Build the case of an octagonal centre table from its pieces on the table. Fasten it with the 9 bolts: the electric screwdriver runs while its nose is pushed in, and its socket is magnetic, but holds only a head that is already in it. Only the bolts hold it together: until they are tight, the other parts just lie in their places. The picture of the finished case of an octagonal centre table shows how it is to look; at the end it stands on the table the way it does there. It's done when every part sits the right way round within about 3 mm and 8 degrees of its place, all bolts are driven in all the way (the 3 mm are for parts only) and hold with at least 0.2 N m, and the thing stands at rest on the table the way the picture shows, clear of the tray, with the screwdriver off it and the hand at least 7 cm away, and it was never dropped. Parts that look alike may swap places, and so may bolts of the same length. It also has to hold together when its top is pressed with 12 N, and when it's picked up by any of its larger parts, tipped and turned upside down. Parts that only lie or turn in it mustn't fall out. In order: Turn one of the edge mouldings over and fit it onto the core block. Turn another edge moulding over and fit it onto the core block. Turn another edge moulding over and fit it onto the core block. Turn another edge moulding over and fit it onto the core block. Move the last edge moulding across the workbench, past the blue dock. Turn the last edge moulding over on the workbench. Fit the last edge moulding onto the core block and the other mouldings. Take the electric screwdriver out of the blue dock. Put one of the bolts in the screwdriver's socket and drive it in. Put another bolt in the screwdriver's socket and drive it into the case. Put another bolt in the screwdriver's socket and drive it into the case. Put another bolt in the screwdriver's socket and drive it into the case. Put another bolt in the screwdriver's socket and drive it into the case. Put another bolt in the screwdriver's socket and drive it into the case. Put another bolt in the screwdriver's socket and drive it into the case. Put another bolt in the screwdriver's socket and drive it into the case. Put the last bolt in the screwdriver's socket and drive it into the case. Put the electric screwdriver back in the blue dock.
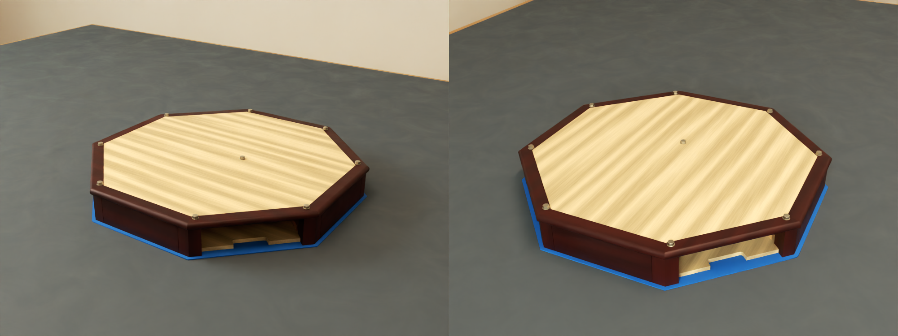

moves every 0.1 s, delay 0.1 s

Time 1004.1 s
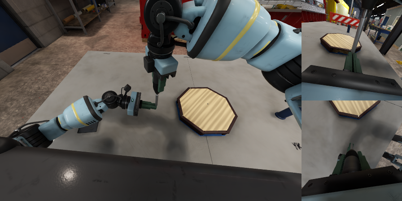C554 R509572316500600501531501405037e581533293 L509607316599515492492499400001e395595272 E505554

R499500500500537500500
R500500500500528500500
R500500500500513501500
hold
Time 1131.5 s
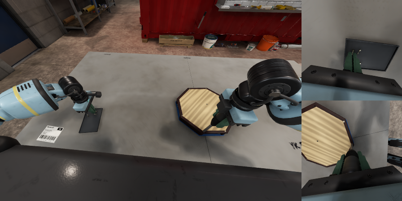C554 R568596292500600500492500400036e633564255 L416635325500600500499500400001e369565265 E505554

R499497499e502490500 L515485500499501493500
R499491500e502485503 L523481499499501489500
R497483501e501481506 L531480497499500486500
R492476503e498476512 L538481496498500483500
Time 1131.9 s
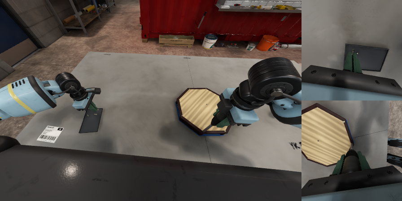C554 R568593292500600500492500400036e633558256 L424628324513599499498499400001e369563265 E505554

R487471505e494471517 L544481496499501480500
R482469508e489467521 L547485495499501479500
R476468511e484462523 L548486496499501478500
R469470514e478463527 L549489497498501478500
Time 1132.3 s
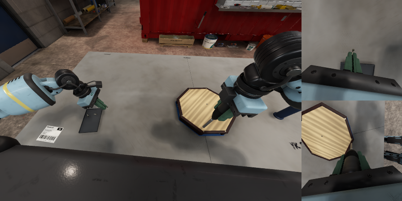C554 R561581294500600500492500400036e628544266 L444621323541591497496498400001e370565267 E505554

R464473516e472465529 L549490497498501478500
R460478517 L549491495499500479500e508516505
R457480519e463474527 L549489495500500479500
R456486519e461475524 L549492495499500479500e514520504
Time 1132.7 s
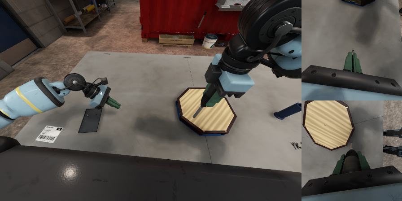C554 R545569302500600500492500400036e614530278 L465615321568573494495498400001e375571269 E505554

R456491519 L549495496499500479500
R456495519 L549497496499501478500
R456494520 L549493498500500478500
R460500517 L547494496499500480500
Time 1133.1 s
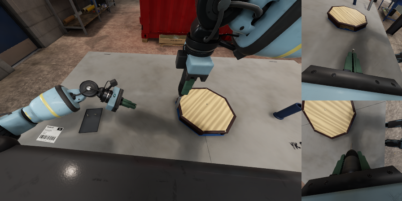C554 R525565310500600500492500400036e595526288 L487613320588547493493498400001e384585271 E505554

R465502514e466496511 L542493495499500481500
R473504511 L534495496499500484500
R480504509 L527496498500499487500
R489504505 L519496499500499491500
